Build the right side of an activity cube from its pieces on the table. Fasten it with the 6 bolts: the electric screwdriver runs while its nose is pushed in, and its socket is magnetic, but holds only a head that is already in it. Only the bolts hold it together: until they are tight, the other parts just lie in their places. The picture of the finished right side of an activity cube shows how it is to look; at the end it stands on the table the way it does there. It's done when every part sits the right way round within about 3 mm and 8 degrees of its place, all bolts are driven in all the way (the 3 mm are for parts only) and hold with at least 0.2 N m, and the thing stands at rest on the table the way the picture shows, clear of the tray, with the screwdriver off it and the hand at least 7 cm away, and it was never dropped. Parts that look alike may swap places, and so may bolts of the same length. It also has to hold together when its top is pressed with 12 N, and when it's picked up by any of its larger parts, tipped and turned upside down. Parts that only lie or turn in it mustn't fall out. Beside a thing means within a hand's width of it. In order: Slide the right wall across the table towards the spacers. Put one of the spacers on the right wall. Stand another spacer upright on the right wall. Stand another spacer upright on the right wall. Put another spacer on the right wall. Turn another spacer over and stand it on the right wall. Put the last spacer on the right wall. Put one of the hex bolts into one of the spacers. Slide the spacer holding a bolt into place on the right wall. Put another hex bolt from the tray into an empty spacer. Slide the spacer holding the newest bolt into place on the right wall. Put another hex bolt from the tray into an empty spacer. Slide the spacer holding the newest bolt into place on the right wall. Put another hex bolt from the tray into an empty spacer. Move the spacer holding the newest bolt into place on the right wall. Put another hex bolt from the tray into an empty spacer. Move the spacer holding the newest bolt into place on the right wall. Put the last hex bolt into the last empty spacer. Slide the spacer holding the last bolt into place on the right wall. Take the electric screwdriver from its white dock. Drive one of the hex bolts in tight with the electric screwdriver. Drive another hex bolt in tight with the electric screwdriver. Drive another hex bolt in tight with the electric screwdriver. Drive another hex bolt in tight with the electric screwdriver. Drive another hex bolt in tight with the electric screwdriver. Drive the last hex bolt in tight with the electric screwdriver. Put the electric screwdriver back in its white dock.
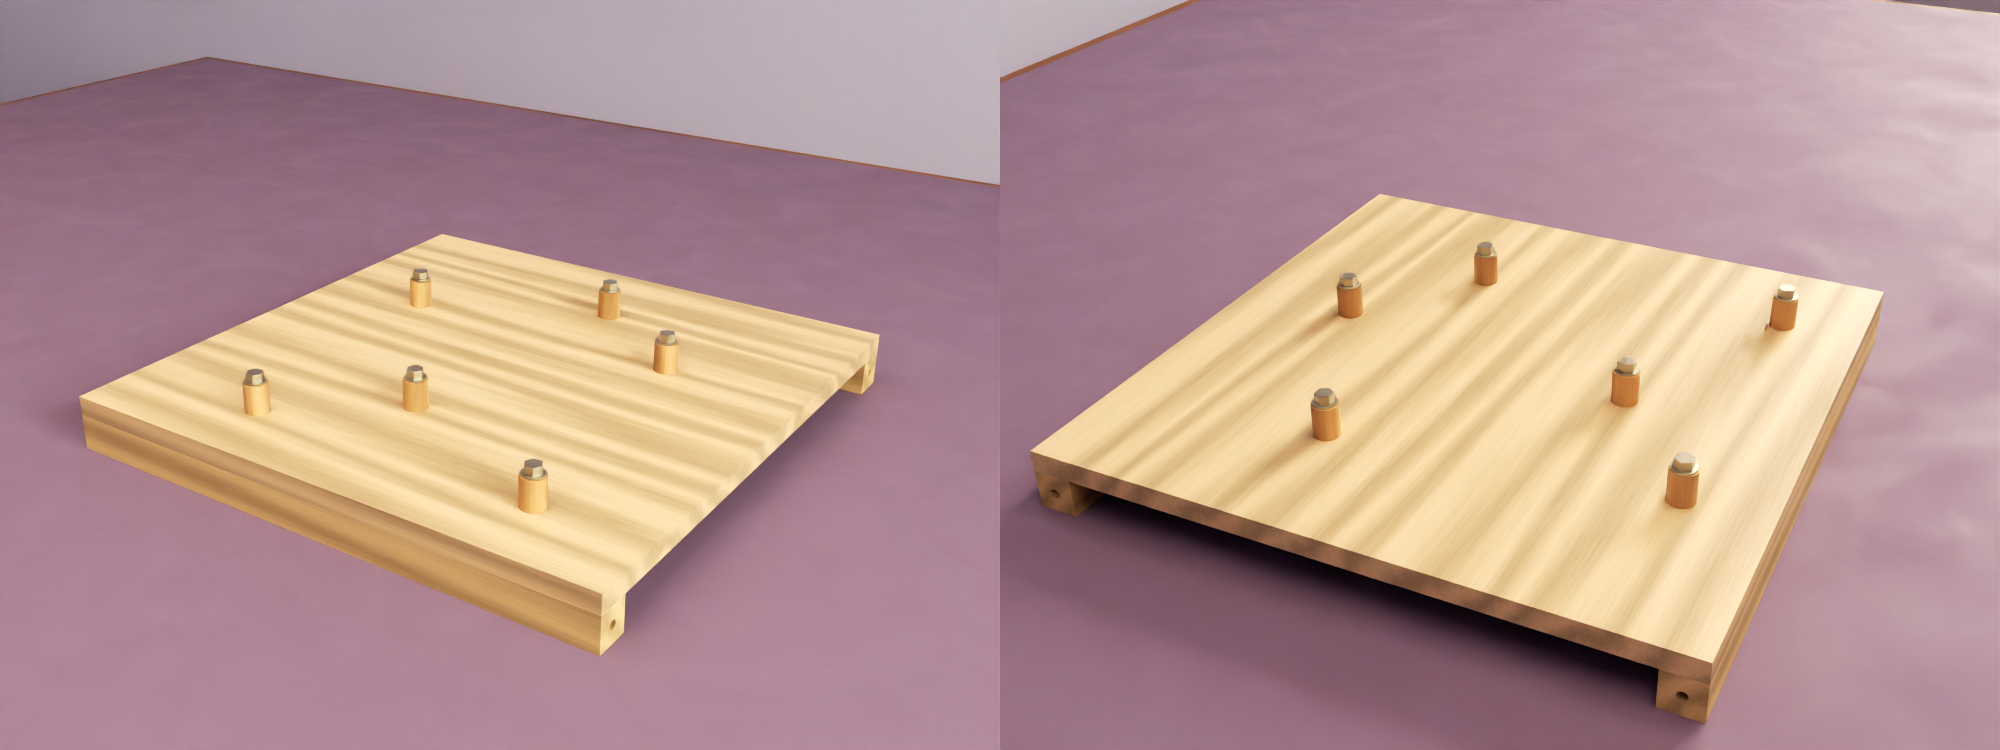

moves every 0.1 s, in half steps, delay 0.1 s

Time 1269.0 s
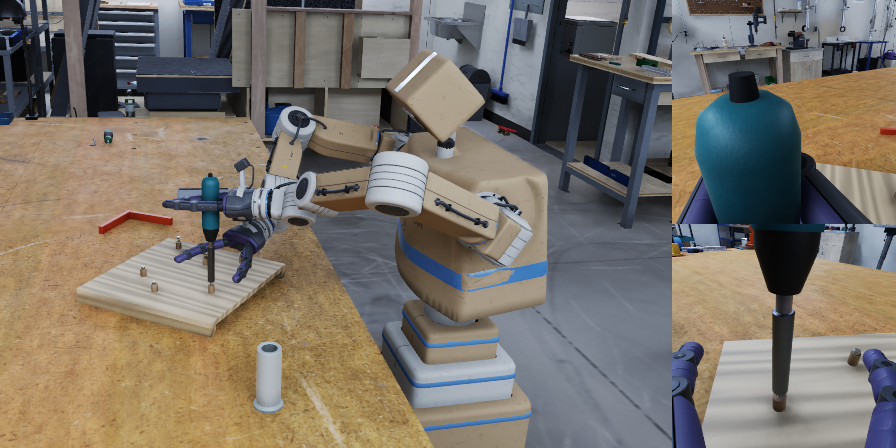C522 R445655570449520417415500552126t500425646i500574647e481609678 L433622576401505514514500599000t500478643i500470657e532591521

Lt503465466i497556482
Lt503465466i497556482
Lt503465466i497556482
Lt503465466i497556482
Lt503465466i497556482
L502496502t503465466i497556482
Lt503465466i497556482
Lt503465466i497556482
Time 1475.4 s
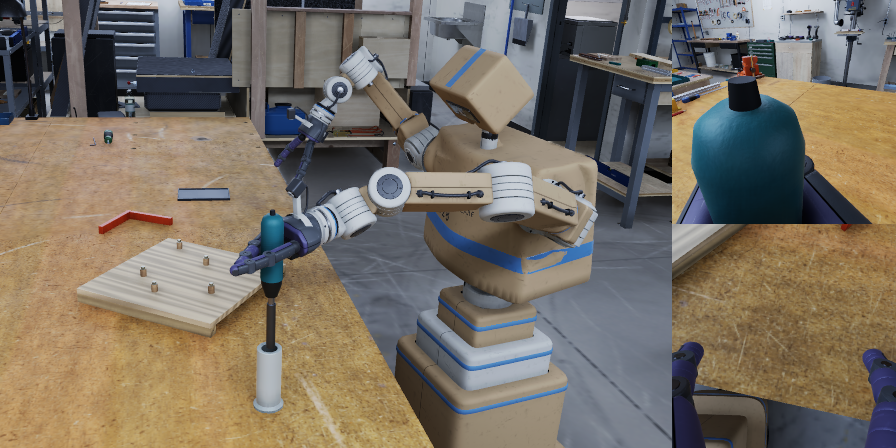C522 R477636681451585479460500592126t500425646i500574647e523579748 L471610481428509431431499572000t500477643i500470657e578596533

L504506501t506466467i494557481
L504506501t506466467i494557481
L502506501t506466467i494557481
L502504501t506466467i494557481
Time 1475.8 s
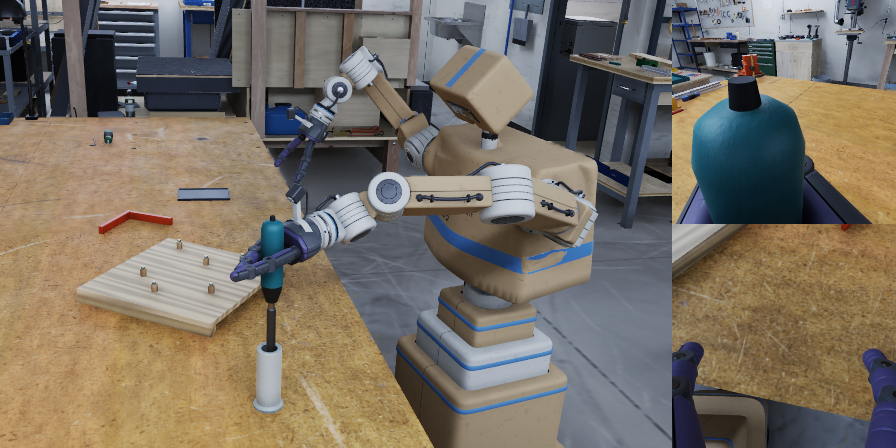C522 R477636681451585479460500592126t500425646i500574647e523579748 L471613481428509431431499572000t500477643i500470657e578597532

L503502503t506466467i494557481
Lt506466467i494557481
L504496501t506466467i494557481
Lt506466467i494557481
Lt506466467i494557481
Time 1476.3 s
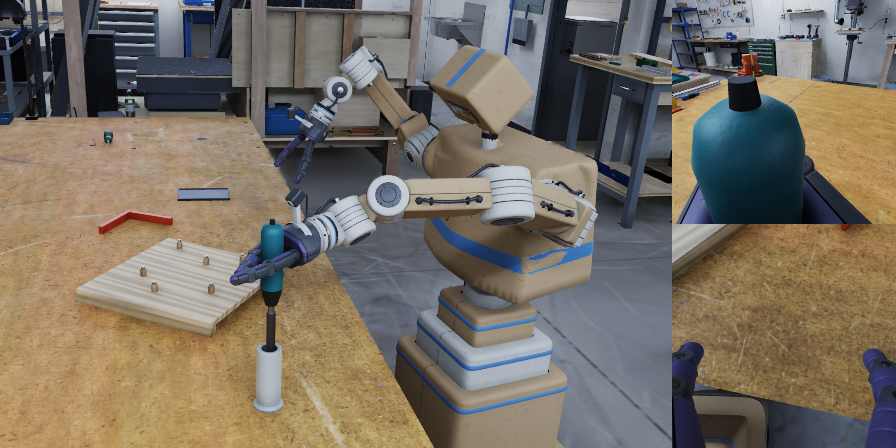C522 R476636681451585479460500592126t500425646i500574647e523579748 L471613481428509431431499572000t500477643i500470657e578598532

Lt506466467i494557481
Lt506466467i494557481
Lt506466467i494557481
Lt506466467i494557481
L504500501t506466467i494557481
L504508501t506466467i494557481
L504522501t506466467i494557481
L504534501t506466467i494557481e498530489
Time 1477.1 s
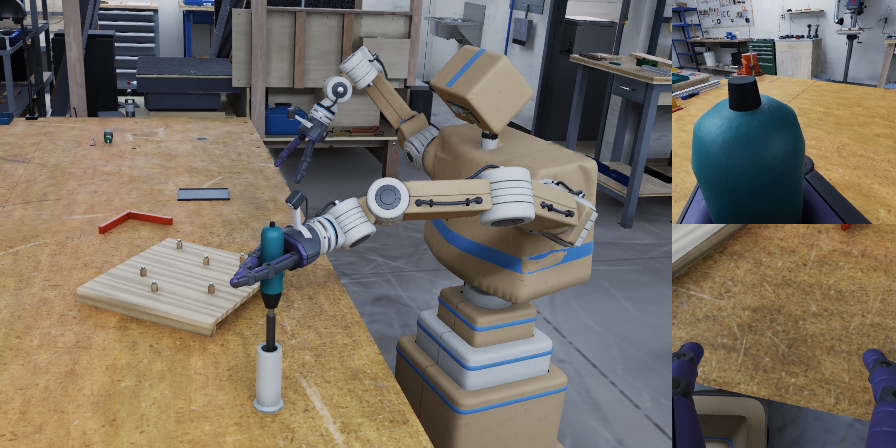C522 R477636681451585479460500592126t500425646i500574647e523579748 L471616481428509431431499572000t500477643i500470657e578599532

L504542501t506466467i494557481
L504546499t506466467i494557481
L503544503500502500500t506466467i494557481
L503540503t506466467i494557481
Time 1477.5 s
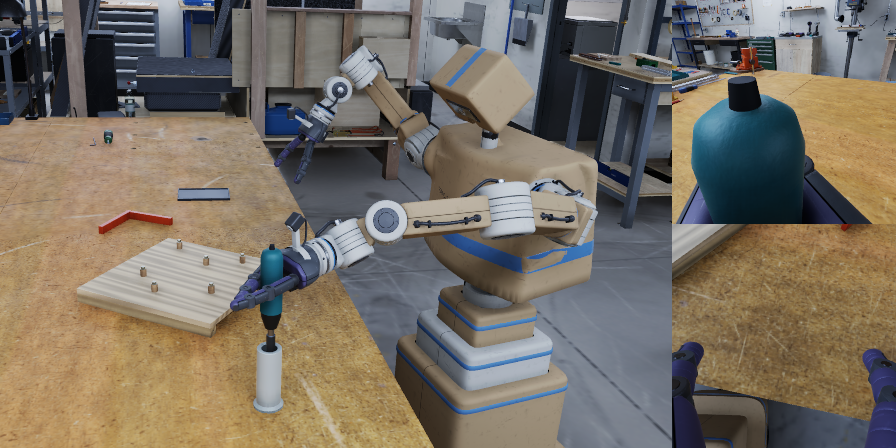C522 R476636681451585479460500592126t500425646i500574647e523579748 L471626481428509431431499572000t500477643i500470657e578604529

L504528501t506466467i494557481
L502516501t506466467i494557481
Lt506466467i494557481
L504500501t506466467i494557481
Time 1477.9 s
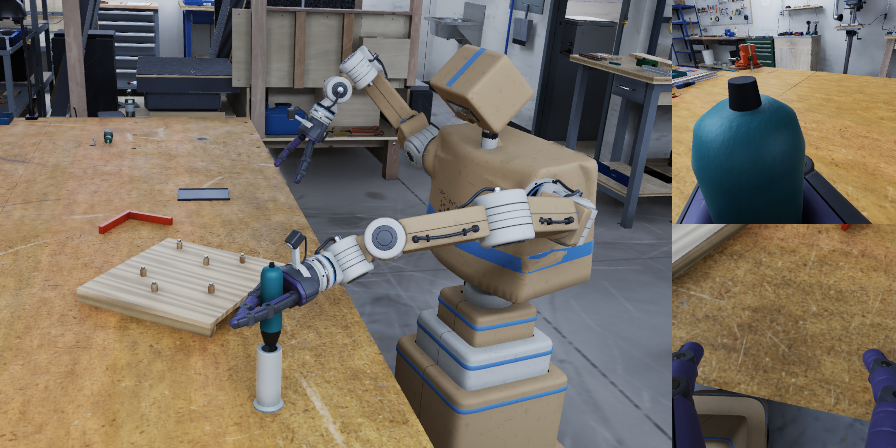C522 R477636681451585479460500592126t500425646i500574647e523579748 L471631481428509431431499572000t500477643i500470657e578606529

L504496501t506466467i494557481
Lt506466467i494557481
Lt506466467i494557481
Lt506466467i494557481
Lt506466467i494557481
Lt506466467i494557481
Lt506466467i494557481
L504498501t506466467i494557481
L504504501t506466467i494557481
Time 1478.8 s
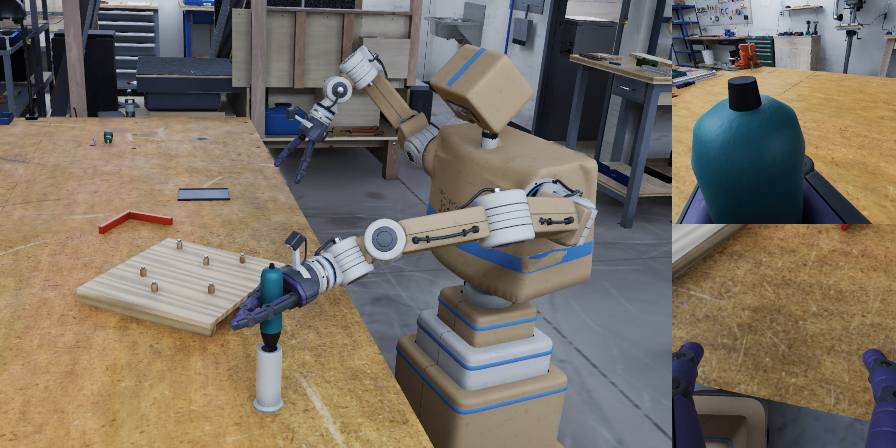C522 R477636681451585479460500592126t500425646i500574647e523579748 L471631481428509431431499572000t500477643i500470657e578606528

L504508501t506466467i494557481
L504508501t506466467i494557481
L501504503t506466467i494557481
L502504501t506466467i494557481
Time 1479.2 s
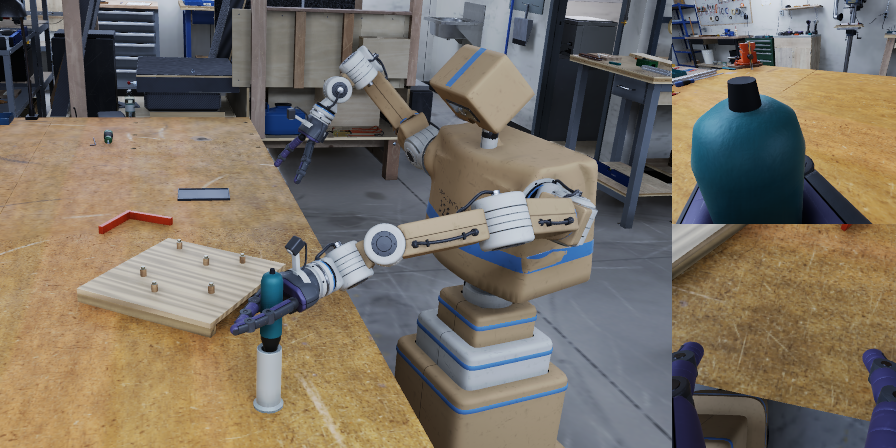C522 R477636681451585479460500592126t500425646i500574647e523579748 L471633481428509431431499572000t500477643i500470657e577608528

L504502501t506466467i494557481
L504502501t506466467i494557481
Lt506466467i494557481
Lt506466467i494557481
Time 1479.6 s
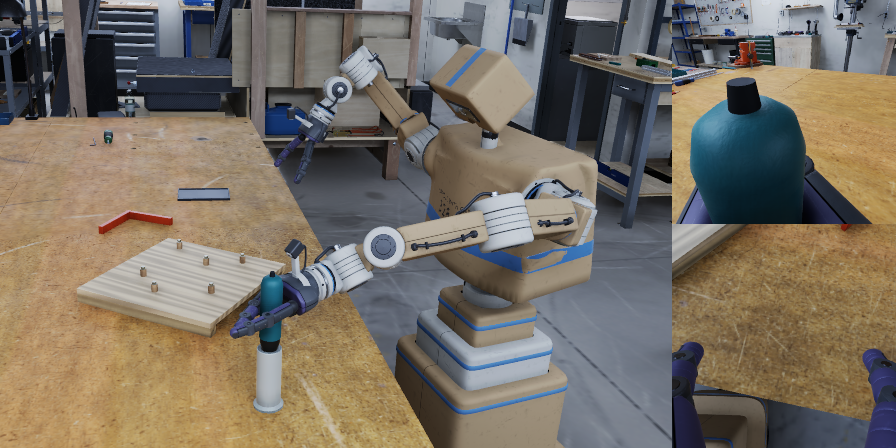C522 R476636681451585479460500592126t500425646i500574647e523579748 L471634481428509431431499572000t500477643i500470657e577608528

Lt506466467i494557481
Lt506466467i494557481
Lt506466467i494557481
Lt506466467i494557481
Lt506466467i494557481
Lt506466467i494557481
Lt506466467i494557481
L504498501500500500500t500489492i500517498
Lt500510505i500503500
Lt500543513i500486498
Lt500574509i500463492
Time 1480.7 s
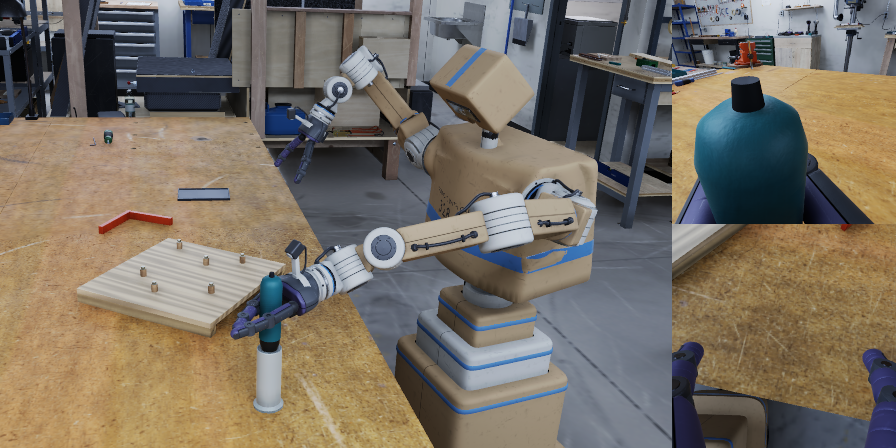C522 R477636681451585479460500592126t500425646i500574647e523579748 L471635481428509431431499572007t500492650i500468657e577608528

Lt500581497i500458489
Lt500553491
hold
Lt500509496
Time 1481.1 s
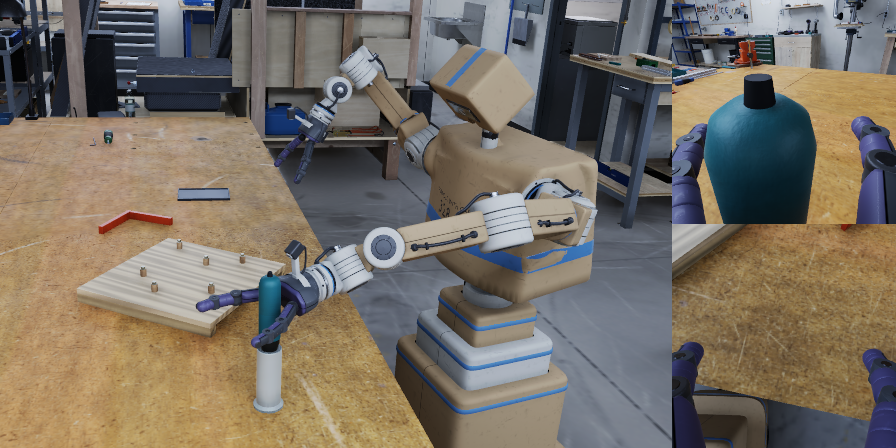C522 R476636681451585479460500592126t500425646i500574647e523579748 L471635481428509431431499572125t500570648i500428647e577608528

hold
Li500499500
hold
hold
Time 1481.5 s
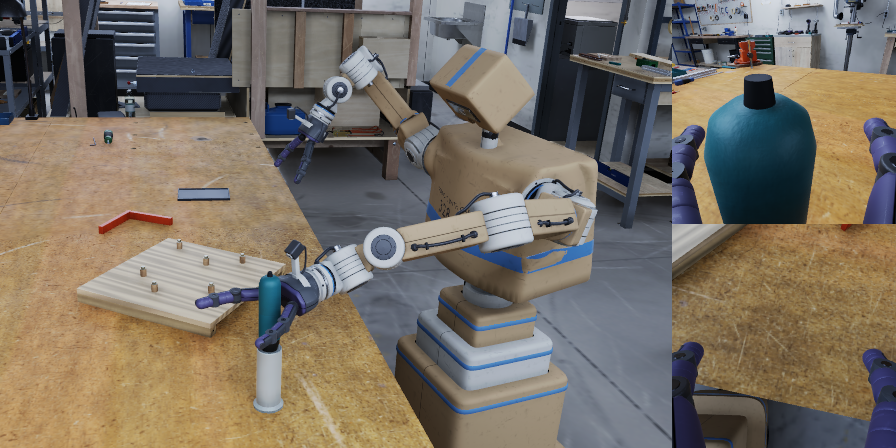C522 R477636681451585479460500592126t500425646i500574647e523579748 L471635481428509431431499572126t500574646i500426646e577608528

hold
L507496505
L511494510
L521492518
L533492531
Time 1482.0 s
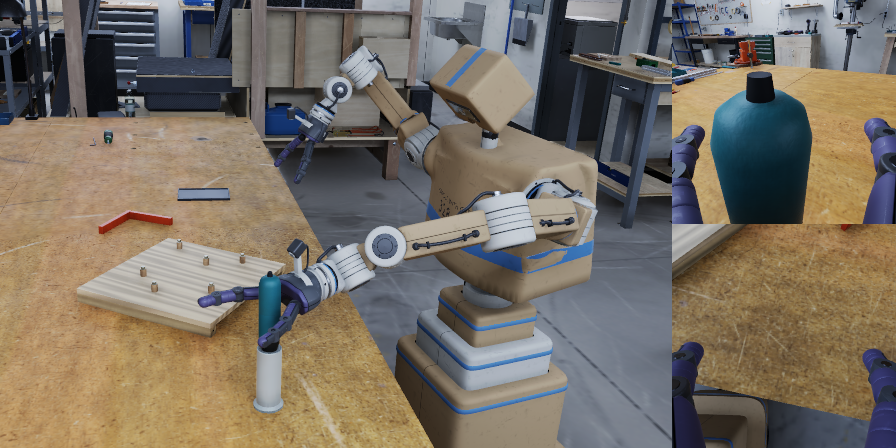C522 R476636681451585479460500592126t500425646i500574647e523579748 L473634483428509431431499572126t500574646i500426647e579607527

L544490542
L552488549
L556486550
L556486550
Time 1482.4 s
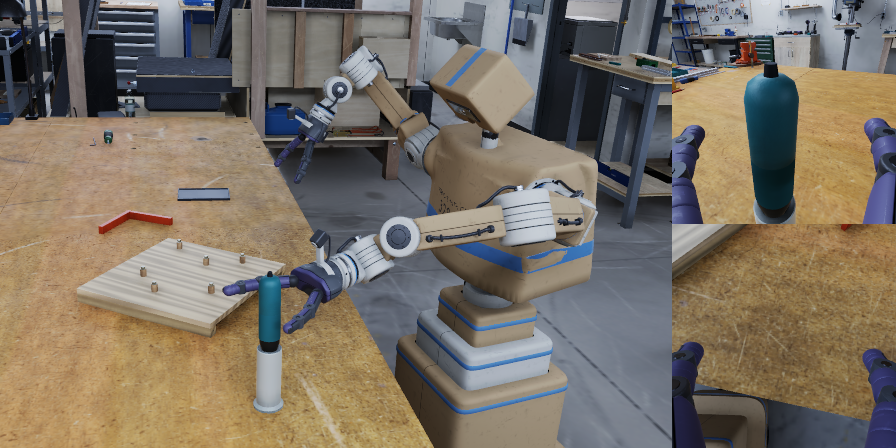C522 R477636681451585479460500592126t500425646i500574647e523579748 L483633492428509432431499573126t500574646i500426647e587603523

L554474550
L549456548
L538452537
L527464525
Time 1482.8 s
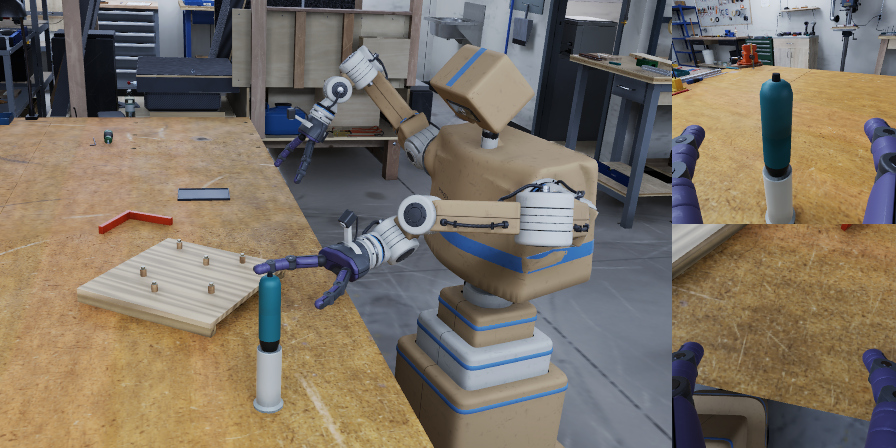C522 R477636681451585479460500592126t500425646i500574647e523579748 L493626502427509432432499573126t500574646i500426647e593603520

L516478514
hold
hold
hold
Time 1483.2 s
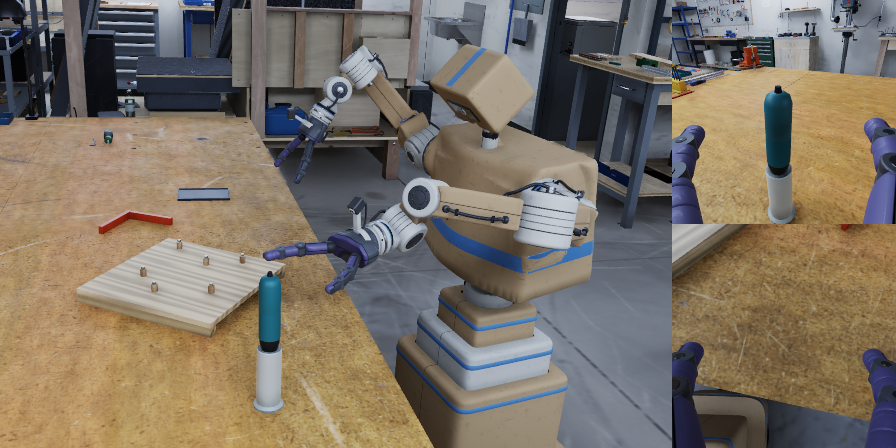C522 R476636681451585479460500592126t500425646i500574647e523579748 L494623503428509431431499573126t500574646i500426647e592603520

hold
hold
hold
hold
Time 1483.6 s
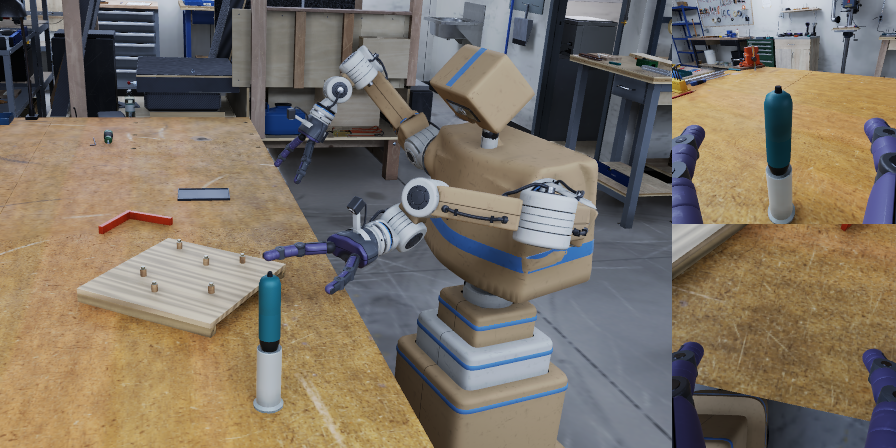C522 R477636681451585479460500592126t500425646i500574647e523579748 L494623503428509431431499572126t500574646i500426647e592603520

hold
hold
hold
hold
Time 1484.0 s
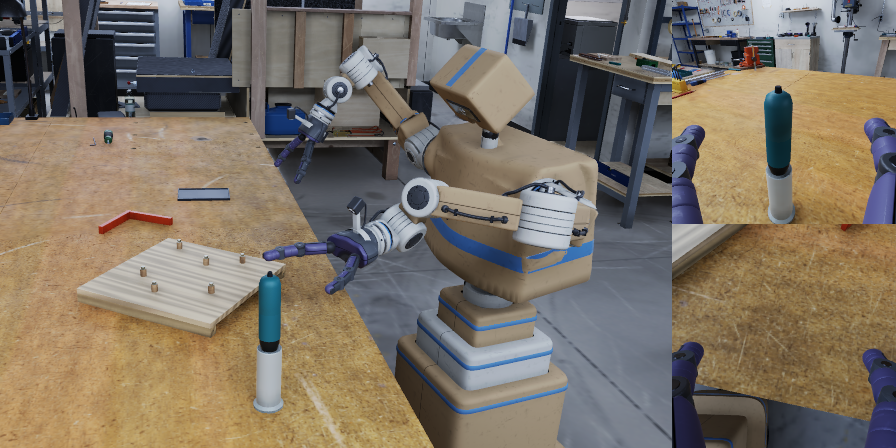C522 R477636681451585479460500592126t500425646i500574647e523579748 L494623503428509431431499572126t500574646i500426647e592603520

done
